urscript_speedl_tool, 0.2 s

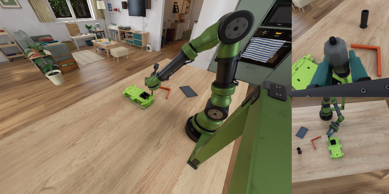R 48 372 580, 6 49 87, 100 -2 -6, 36. Camera 553, 0 67 74, 100 0 0

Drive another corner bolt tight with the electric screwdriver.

speedl(in_tool([-0.001, -0.001, 0.002, 0.00, 0.00, 0.00]), a=5)
rq_move(255)
